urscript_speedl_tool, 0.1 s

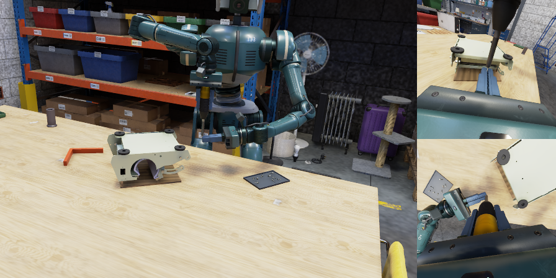R 4 320 1216, -1 100 0, -100 -1 1, 35. L 14 450 1217, -99 12 -8, -8 0 100, 1. Base. Camera 579, 2 35 94, 100 -6 0

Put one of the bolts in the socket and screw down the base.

speedl(in_tool([0.000, 0.000, 0.000, 0.00, 0.00, 0.00]), a=5) # right
rq_move(255) # right
speedl(in_tool([0.001, 0.005, 0.006, 0.02, 0.22, 0.08]), a=5) # left
rq_move(255) # left
set_base([0.000, 0.000, 0.00])
